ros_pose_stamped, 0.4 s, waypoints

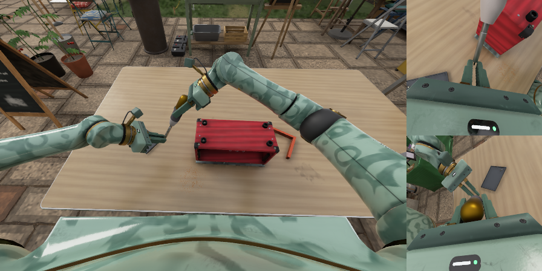R 469 90 241, -22 77 -60, 95 3 -30, 34. L 424 166 128, 33 -61 -72, -87 -49 0, 9. Base. Head 0 57. Camera 140 0 591, 54 0 -84, 0 -100 0
right_pose: {position: {x: 0.4691, y: 0.0904, z: 0.2405}, orientation: {x: -0.667, y: -0.595, z: -0.197, w: 0.403}}
right_gripper: {position: 0.0338}
left_pose: {position: {x: 0.4239, y: 0.1662, z: 0.1278}, orientation: {x: 0.800, y: -0.470, z: 0.321, w: 0.190}}
left_gripper: {position: 0.0091}
base: {forward: 0.0000, left: 0.0000, turn_left: 0.000}
head: {pan: 0.000, tilt: 0.996}

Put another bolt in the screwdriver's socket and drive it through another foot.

right_pose: {position: {x: 0.4687, y: 0.0906, z: 0.2419}, orientation: {x: -0.666, y: -0.595, z: -0.196, w: 0.405}}
right_gripper: {position: 0.0238}
left_pose: {position: {x: 0.4234, y: 0.1676, z: 0.1283}, orientation: {x: 0.800, y: -0.470, z: 0.321, w: 0.190}}
left_gripper: {position: 0.0141}
